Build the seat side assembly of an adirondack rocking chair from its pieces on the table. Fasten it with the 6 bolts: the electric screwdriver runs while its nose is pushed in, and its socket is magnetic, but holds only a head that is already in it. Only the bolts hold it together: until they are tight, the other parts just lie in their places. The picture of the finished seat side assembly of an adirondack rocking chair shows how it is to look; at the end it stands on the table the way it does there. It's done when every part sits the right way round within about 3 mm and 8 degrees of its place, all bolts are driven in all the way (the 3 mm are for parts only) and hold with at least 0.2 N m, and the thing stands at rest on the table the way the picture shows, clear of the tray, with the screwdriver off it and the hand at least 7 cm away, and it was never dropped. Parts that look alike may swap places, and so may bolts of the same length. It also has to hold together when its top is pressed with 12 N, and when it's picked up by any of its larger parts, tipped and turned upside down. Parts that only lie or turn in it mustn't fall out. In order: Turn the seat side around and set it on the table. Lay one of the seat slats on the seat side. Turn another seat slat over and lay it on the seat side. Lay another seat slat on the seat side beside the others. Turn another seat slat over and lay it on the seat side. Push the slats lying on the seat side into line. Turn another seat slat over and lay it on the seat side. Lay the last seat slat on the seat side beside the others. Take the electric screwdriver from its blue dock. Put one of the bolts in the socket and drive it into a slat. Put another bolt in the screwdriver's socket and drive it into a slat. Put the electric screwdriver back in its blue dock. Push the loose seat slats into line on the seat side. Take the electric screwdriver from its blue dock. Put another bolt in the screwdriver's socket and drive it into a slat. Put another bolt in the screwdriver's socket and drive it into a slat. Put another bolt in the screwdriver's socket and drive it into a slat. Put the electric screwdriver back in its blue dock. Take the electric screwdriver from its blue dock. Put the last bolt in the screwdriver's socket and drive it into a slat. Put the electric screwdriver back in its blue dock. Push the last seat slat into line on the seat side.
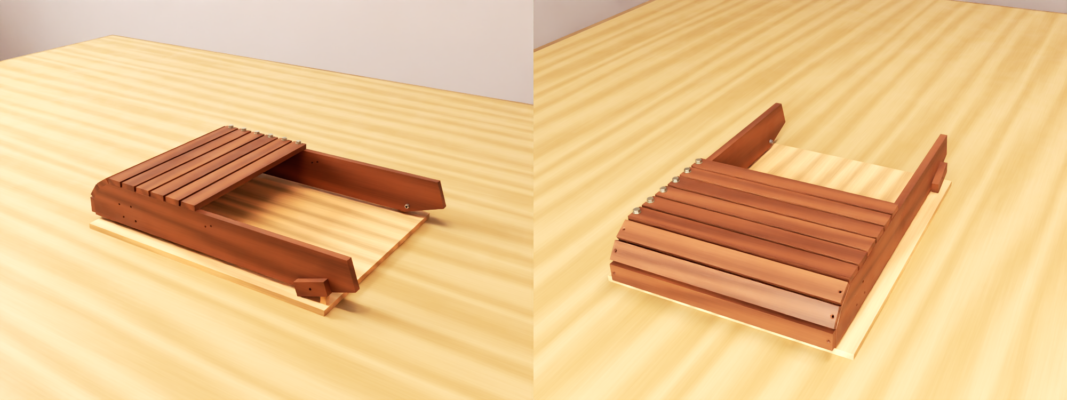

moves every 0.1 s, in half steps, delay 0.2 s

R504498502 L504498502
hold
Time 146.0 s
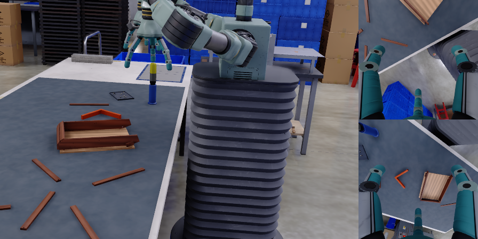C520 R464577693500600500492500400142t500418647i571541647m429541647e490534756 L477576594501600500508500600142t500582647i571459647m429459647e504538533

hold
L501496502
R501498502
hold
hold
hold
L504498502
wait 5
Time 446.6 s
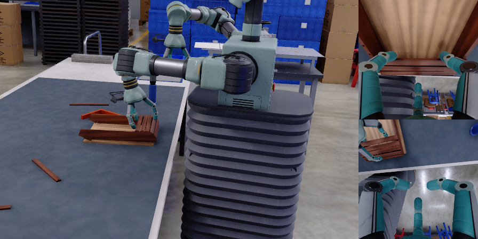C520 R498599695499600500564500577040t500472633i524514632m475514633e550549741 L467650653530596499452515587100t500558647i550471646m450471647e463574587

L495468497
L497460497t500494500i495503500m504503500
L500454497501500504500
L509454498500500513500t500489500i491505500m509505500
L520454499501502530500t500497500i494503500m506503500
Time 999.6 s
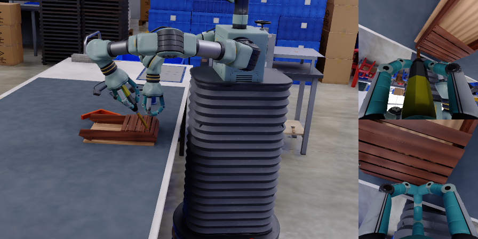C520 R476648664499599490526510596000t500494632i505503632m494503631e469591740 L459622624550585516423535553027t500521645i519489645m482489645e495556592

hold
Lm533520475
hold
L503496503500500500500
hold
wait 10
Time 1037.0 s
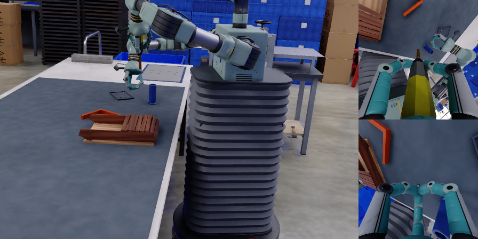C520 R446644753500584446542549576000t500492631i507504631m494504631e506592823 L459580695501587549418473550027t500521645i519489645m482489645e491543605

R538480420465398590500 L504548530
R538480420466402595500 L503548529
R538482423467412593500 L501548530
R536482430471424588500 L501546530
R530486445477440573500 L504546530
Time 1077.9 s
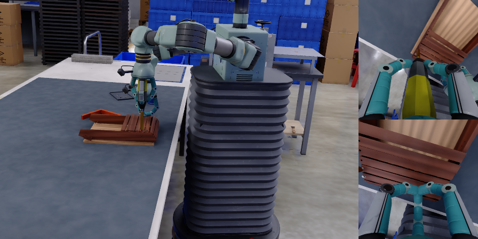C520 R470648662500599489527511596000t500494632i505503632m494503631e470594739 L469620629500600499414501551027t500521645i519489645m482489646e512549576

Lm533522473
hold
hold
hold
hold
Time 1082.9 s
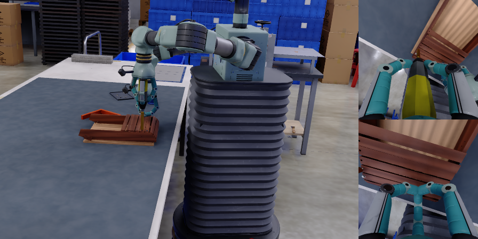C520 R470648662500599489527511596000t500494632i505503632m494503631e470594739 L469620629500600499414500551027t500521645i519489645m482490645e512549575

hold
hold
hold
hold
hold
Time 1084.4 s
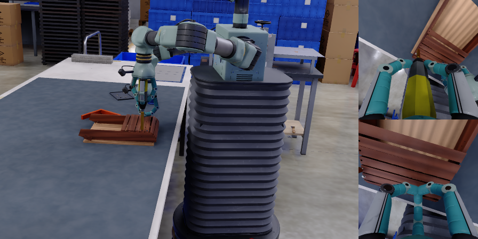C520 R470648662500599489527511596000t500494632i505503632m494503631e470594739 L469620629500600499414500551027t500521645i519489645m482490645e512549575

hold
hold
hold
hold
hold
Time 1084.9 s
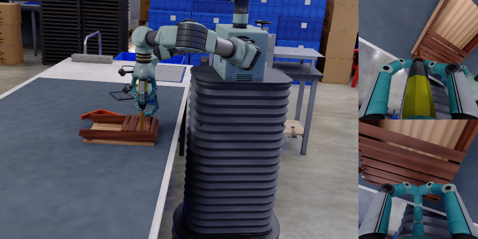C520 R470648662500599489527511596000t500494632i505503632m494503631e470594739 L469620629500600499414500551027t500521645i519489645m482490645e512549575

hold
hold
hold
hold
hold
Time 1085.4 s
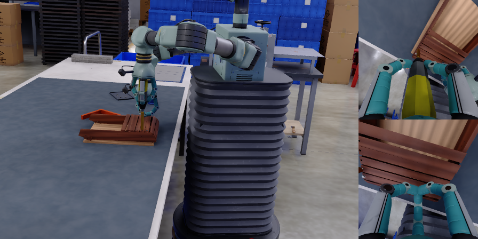C520 R470648662500599489527511596000t500494632i505503632m494503631e470594739 L469620629500600499414500551027t500521645i519489645m482490645e512549575

hold
hold
hold
hold
hold
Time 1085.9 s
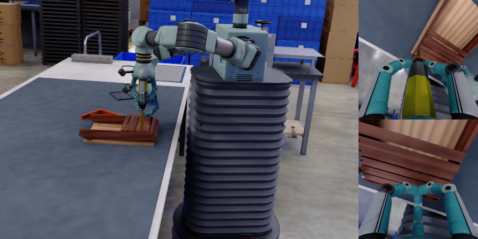C520 R470648662500599489527511596000t500494632i505503632m494503631e470594739 L469620629500600499414500551027t500521645i519489645m482490645e512549575

hold
hold
hold
hold
hold
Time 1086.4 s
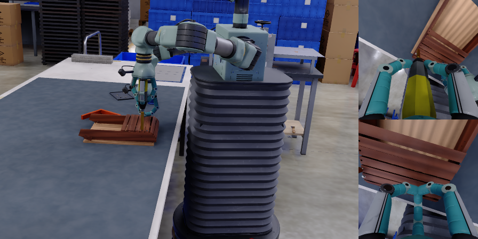C520 R470648662500599489527511596000t500494632i505503632m494503631e470594739 L469620629500600499414500551027t500521645i519489645m482490645e512549575

hold
hold
hold
hold
hold
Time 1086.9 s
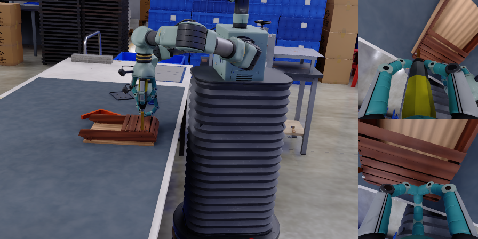C520 R470648662500599489527511596000t500494632i505503632m494503631e470594739 L469620629500600499414500551027t500521645i519489645m482490645e512549575

hold
hold
hold
L501502502
L501508502
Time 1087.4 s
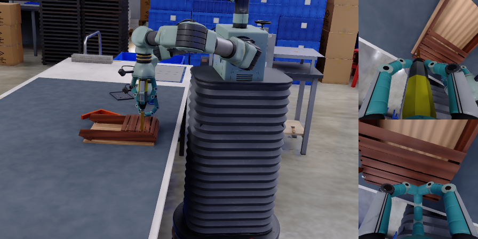C520 R470648662500599489527511596000t500494632i505503632m494503631e470594739 L469620629500600499414500551027t500521645i519489645m482490645e512549575

L501510502
L503512500i469522476
L501512502
hold
L501512502
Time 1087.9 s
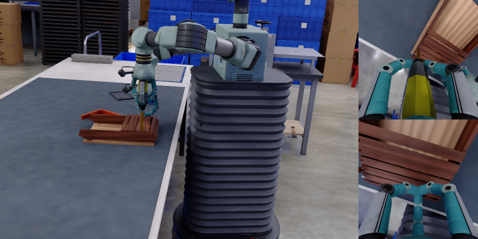C520 R470648663500599489527511596000t500494632i505503632m494503631e470594739 L469621629500600500414500551027t500521645i519489645m482489645e512550575

L503514503
L501518502
L503520500i468521476
L502524499i466519476m533519475
L502526499
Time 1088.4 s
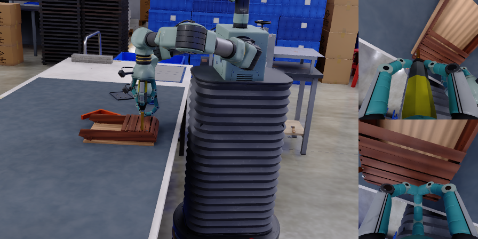C520 R470648663500599489527511596000t500494632i505503632m494503631e470594739 L469621630500600499414500551027t500521645i519489645m482489645e512550575

L502530499t500473485i467520475
L503532500m533520475
L503536500
L503538497
L503538497i467520476
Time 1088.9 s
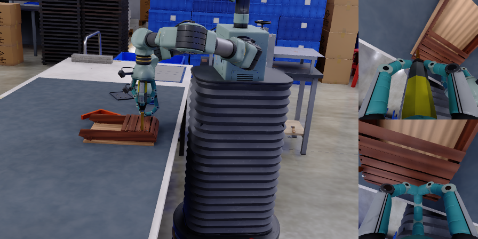C520 R470648663500599489527511596000t500494632i505503632m494503631e470594739 L469621630500600499414500551027t500521645i519488645m482489645e511550576

L503538497
L503540497
hold
hold
L506540498
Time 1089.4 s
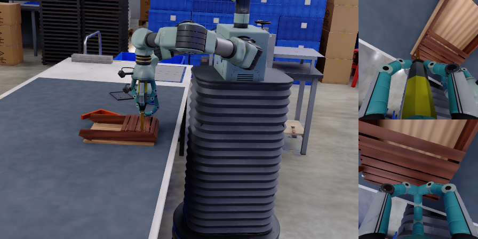C520 R470648663500599489527511596000t500494632i505503632m494503631e470594739 L469622630500600499414500551027t500520644i519488645m482488645e511550576

hold
hold
hold
L505540496
hold
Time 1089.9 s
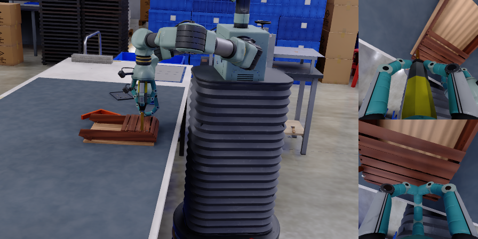C520 R470648663500599489527511596000t500494632i505503632m494503631e470594739 L469622630499600499414500551027t500520644i519488645m482489645e511551576

hold
hold
L505540496
hold
hold
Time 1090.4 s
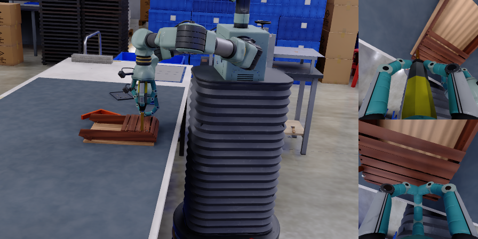C520 R470648663500599489527511596000t500494632i505503632m494503631e470594739 L469622630499600499414500551027t500520644i519488645m482489645e511551576

hold
hold
L505540496
hold
hold
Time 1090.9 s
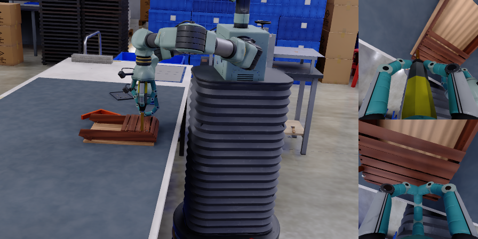C520 R470648663500599489527511596000t500494632i505503632m494503631e470594739 L469622630499600499414500551027t500520644i519488645m482489645e511551576

L505540496
hold
L505542496
hold
hold
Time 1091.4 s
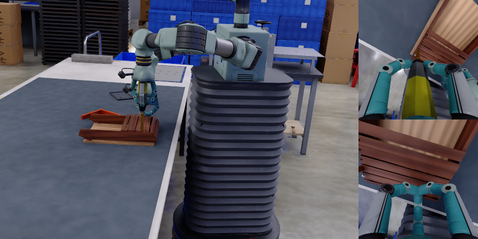C520 R470648663500599489527511596000t500494632i505503632m494503631e470594739 L469622630499600499414500551027t500520644i519488645m482489645e511551576

hold
L503542497
hold
hold
hold
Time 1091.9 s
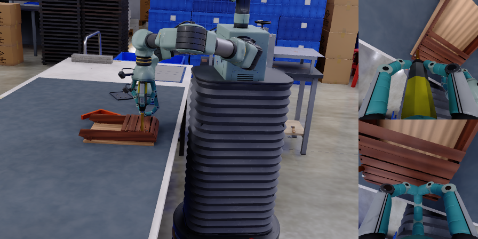C520 R470648663500599489527511596000t500494632i505503632m494503631e470594739 L469622630499600499414500550027t500520644i518487645m482489645e511551576

hold
hold
hold
hold
hold
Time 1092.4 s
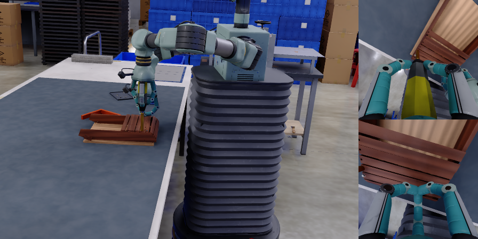C520 R470648663500599489527511596000t500494632i505503632m494503631e470594739 L469622630499600499414500551027t500520644i518487645m482489645e511551576

hold
hold
hold
hold
hold
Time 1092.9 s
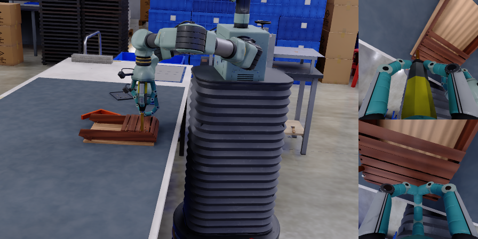C520 R470648663500599489527511596000t500494632i505503632m494503631e470594739 L469622630499600499414500551027t500520644i518487645m482489645e511551576

hold
hold
hold
hold
hold
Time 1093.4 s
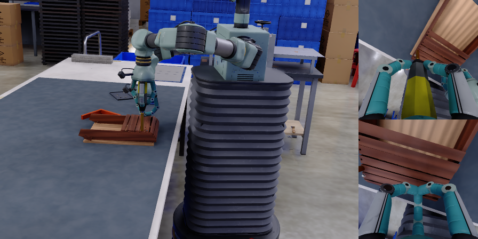C520 R470648663500599489527511596000t500494632i505503632m494503631e470594739 L469622630499600499414500551027t500520644i518487645m482489645e511551576

hold
hold
R494500499 L500540497 B498500500
R492500499 L496540495 B496500500
R490498498 L496540495 B495500500
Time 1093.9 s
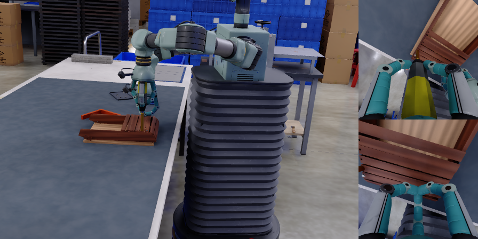C520 R470648663500599489527511596000t500494632i505503632m494503631e470594739 L469622630499600499414500551027t500520644i518487645m482489645e511551576

R494498499
hold
hold
hold
hold
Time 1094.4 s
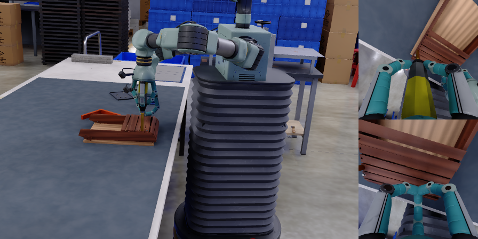C520 R470648663500599489526511596000t500494632i505503632m494503631e472594739 L469622630499600499414500551027t500520645i518487645m482489645e512551576

hold
hold
hold
hold
hold
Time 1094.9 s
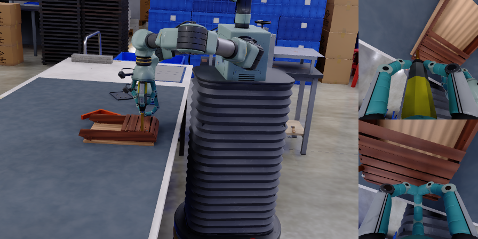C520 R470648663500599489527511596000t500494632i505503632m494503631e472594739 L469622630499600499414500551027t500520644i518487645m482489645e512551576

hold
hold
hold
L500498500500500500500
hold
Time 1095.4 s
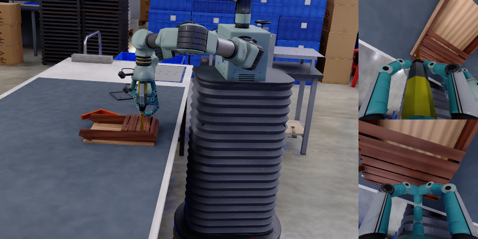C520 R470648663500599489527511596000t500494632i505503632m494503631e472594739 L469622630499600499414500551027t500520644i518487645m482489645e512551576

hold
hold
hold
L501500502
R503496503 L501500502
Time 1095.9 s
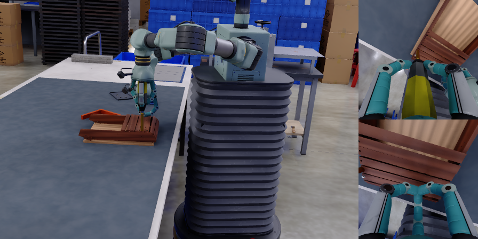C520 R470648662500599489527510596000t500494632i505503632m494503631e471594739 L469622629500600499414501551027t500521645i518487645m481489645e512550576

Re496508498 Le501514502
hold
R501498502e495516497 Le505526503
Le507526505
Le507530505
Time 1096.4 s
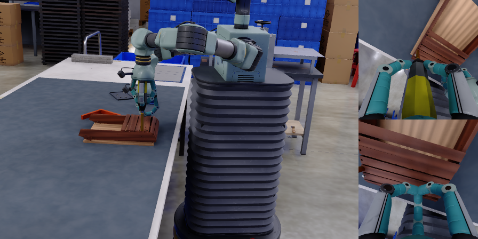C520 R470648663500599489527510596000t500494632i505503632m494503631e471595739 L469622629500600499414500551027t500521645i518487645m481489645e513552576

Le508530507
Le508530507
Le506530508
Le506530508
hold
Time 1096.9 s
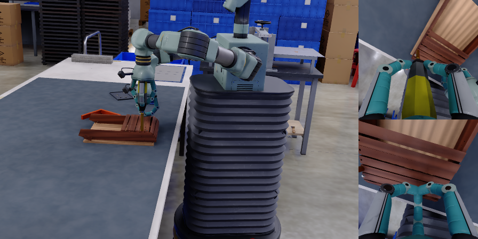C520 R470648663500599489527511596000t500494632i505503632m494503631e470599739 L469622629500600499414500551027t500521645i518487645m481489645e515557577

Le505528509
Le505526509
R501500502
L501502502e505522509
R501498502 L500502503
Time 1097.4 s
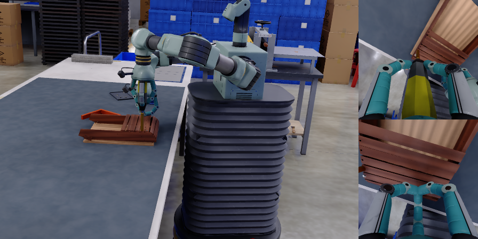C520 R470648663500599489527511596000t500494632i505503632m494503631e469602738 L469622629500600499414500551027t500521645i518487645m481489645e516562578

Li468522475
hold
hold
hold
hold
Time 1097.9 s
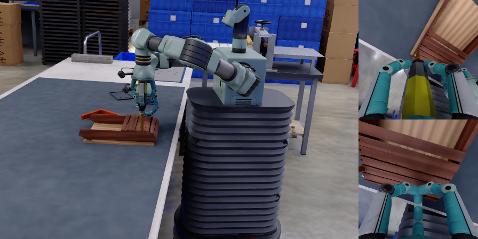C520 R470648663500599489527511596000t500494632i505503632m494503631e469602738 L469622630500600499414500551027t500521645i518487645m482489645e517563579

hold
hold
hold
hold
hold
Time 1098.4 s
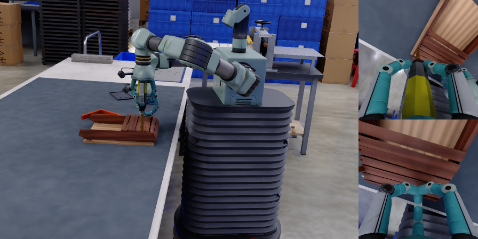C520 R470648663500599489527511596000t500494632i505503632m494503631e469602738 L469622630500600499414500551027t500521645i518487645m482489645e517563579

hold
hold
hold
hold
L501506502
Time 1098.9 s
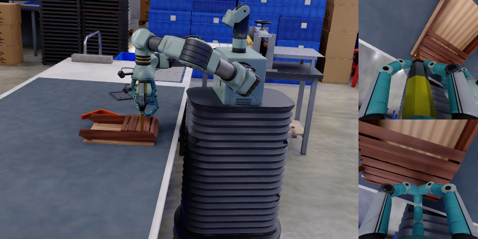C520 R470648663500599489527511596000t500494632i505503632m494503631e469602738 L469622630500600499414500551027t500521645i518487645m482489645e517563579

L503522500
L506532498502500499500
L506520498
L505508496i467521476
L502500499
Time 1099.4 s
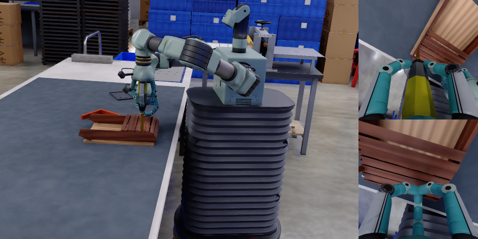C520 R470648663500599489527511596000t500494632i505503632m494503631e469602738 L469622630499600499414500551027t500521645i518488645m482489645e517563578

L504496499501500502500
L514496499503500507500
L525498495505500516500
L536502491509500526500
L544506488512500534500
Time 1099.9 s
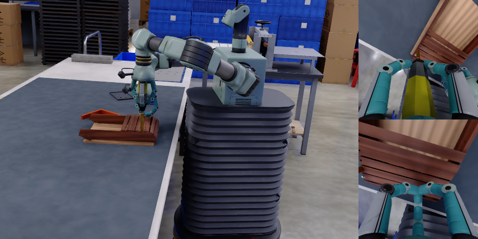C520 R470648663500599489527510596000t500494632i505503632m494503631e469602738 L470622629498600501414498551027t500521645i518488645m482489645e519564576

L548508487515500537500
L549512484516500539500
L547516485516500539500
L547518485516500539500
L546516486515500537500
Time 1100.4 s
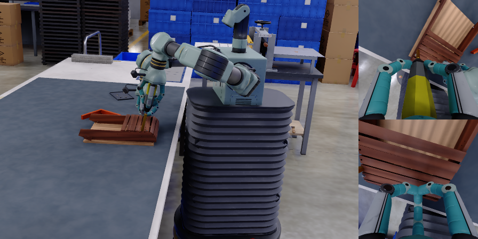C520 R470648663500599489527511596000t500494632i505503632m494503631e469602738 L477623626474596509417474549027t500521645i518488645m482489645e534572563

L542512489512500534500
L531502493509500524500
L517494496504500515500
L507488499
L503484500
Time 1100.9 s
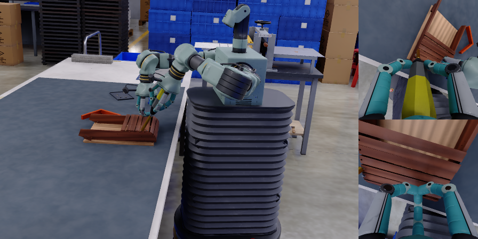C520 R470648662500599489527511596000t500494632i505503632m494503631e469602738 L484625624453587517426451546027t500521645i518488645m482489646e549582556

Li468521475
hold
hold
hold
L501494502
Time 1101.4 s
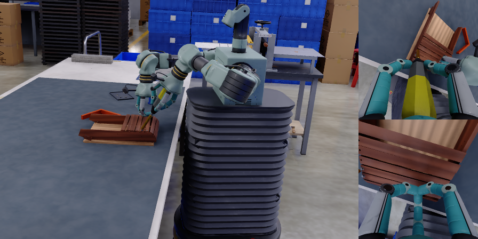C520 R470648663500599489527511596000t500494632i505503632m494503631e469602738 L484623624451586517427450546027t500521645i518488645m482489646e550582555

hold
hold
hold
hold
hold
hold
hold
hold
hold
hold
Li468522475
hold
hold
hold
hold
hold
hold
hold
hold
hold
hold
hold
hold
hold
hold
hold
hold
hold
hold
hold
hold
hold
hold
hold
hold
Li467521475
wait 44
Li468522474
hold
hold
hold
hold
hold
hold
hold
hold
hold
hold
hold
hold
hold
hold
hold
hold
hold
hold
hold
hold
hold
hold
Lm533521474
hold
hold
hold
hold
hold
hold
hold
hold
hold
hold
hold
hold
hold
hold
hold
hold
hold
hold
hold
hold
hold
Lm533520475
hold
hold
hold
hold
hold
hold
hold
hold
hold
hold
hold
hold
hold
hold
hold
hold
hold
hold
hold
hold
hold
hold
hold
hold
hold
hold
hold
hold
hold
hold
hold
hold
hold
R501490504 L503488503i467522474
R501478507 L502476506
R499456511 L499452511
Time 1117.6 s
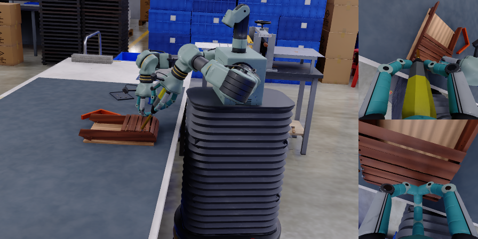C520 R470648663500599489527510596000t500494632i505503632m494503631e469602738 L484623623452586517427450546027t500521645i518488645m482489646e550582555

R497434515 L497430515
R491420530500504500500t500505496i493496494m508496494 L492408525502502499500e477448519
R488416548500510500500t500498499i500500498m501500498 L490396532502502496500
R480426573502520499500t500492501i506504501m494503501 L485398551505504493500
R469440592502528496500t500491501i508505501m493504501 L483410571508504488500
